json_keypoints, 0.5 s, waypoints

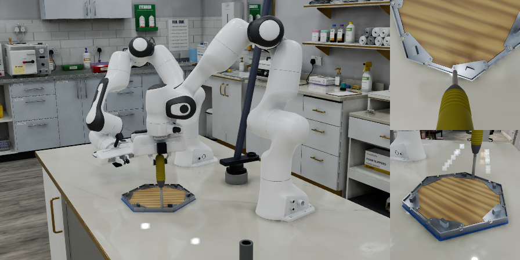R 434 -233 100, -20 94 -26, 98 21 0, 9. L 423 136 199, -2 -4 -100, -98 19 1, 34. Camera 1062 1658 707, -45 -86 -23, -89 46 -2
{"right": {"points": [458.2, -346.6, 131.5, 419.6, -236.4, 100.3, 448.3, -230.2, 100.4]}, "left": {"points": [424.8, 141.0, 318.5, 396.6, 140.8, 198.8, 449.3, 130.6, 198.5]}}

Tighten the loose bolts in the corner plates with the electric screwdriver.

{"right": {"points": [458.3, -346.5, 131.5, 419.5, -236.3, 100.3, 448.5, -230.1, 100.4]}, "left": {"points": [424.1, 141.3, 316.6, 399.4, 140.4, 196.8, 445.6, 131.4, 196.6]}}
